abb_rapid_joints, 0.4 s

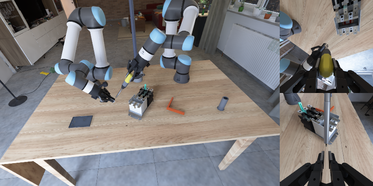R joints -13 -9 137 115 46 71, 420 -199 151, 1 71 -70, 100 0 1, 11. L joints 26 0 105 122 58 -19, 422 -50 320, -2 -58 -81, 76 52 -39, 30. Camera 1102 -23 760, -76 2 -65, 8 100 -6
T_ROB_R: MoveAbsJ [-13.4,-9.4,137.2,114.7,46.4,71.4], vmax, fine, tool0;
T_ROB_R: g_MoveTo 11.0;
T_ROB_L: MoveAbsJ [26.2,-0.2,105.3,121.9,57.8,-19.1], vmax, fine, tool0;
T_ROB_L: g_MoveTo 29.9;

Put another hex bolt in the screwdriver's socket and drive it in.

T_ROB_L: MoveAbsJ [26.6,0.0,103.6,119.7,59.7,-16.1], vmax, fine, tool0;
T_ROB_L: g_MoveTo 0.0;
